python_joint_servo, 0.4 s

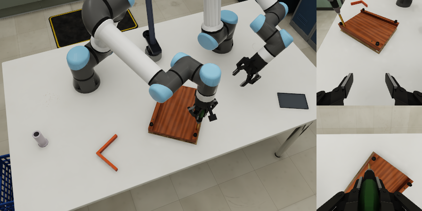R joints 29 25 82 107 89 29, 570 14 192, -1 0 -100, -1 -100 0, 28. L joints -29 -11 135 103 56 55, 420 310 138, 0 -64 -77, -100 0 0, 71. Camera 1102 -385 1228, -52 19 -83, 35 94 0
right.servo_j([0.500, 0.443, 1.423, 1.862, 1.562, 0.508])
right.gripper.move(0.028)
left.servo_j([-0.500, -0.191, 2.363, 1.794, 0.975, 0.953])
left.gripper.move(0.071)

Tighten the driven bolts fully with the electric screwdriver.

right.servo_j([0.499, 0.441, 1.425, 1.858, 1.559, 0.506])
right.gripper.move(0.000)
